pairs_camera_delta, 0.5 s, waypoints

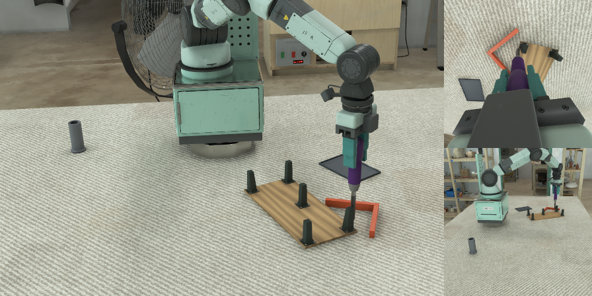R 301 23 1468, 6 91 42, -67 35 -66, 35. Camera 840, -4 -91 -42

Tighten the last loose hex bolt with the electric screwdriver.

position x=+5 y=+13 z=+0 grip=-35
